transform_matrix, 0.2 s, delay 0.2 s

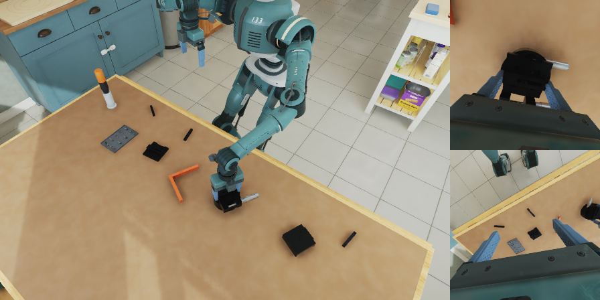R 416 21 379, 0 0 -100, 0 100 0, 110. L 572 431 59, 0 0 -100, -97 24 0, 82. Base. Camera 941 877 1019, -40 -50 -77, -78 62 0
right matrix: -1.000 -0.001 0.000 0.416 -0.001 1.000 0.000 0.021 0.000 0.000 -1.000 0.379; gripper: 0.110
left matrix: -0.243 -0.970 0.001 0.572 -0.970 0.243 0.003 0.431 -0.003 0.000 -1.000 0.059; gripper: 0.082
base: 0.000 0.000 0.000

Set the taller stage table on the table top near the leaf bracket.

left matrix: -0.376 -0.927 0.005 0.549 -0.927 0.376 0.002 0.388 -0.004 -0.004 -1.000 0.083; gripper: 0.072
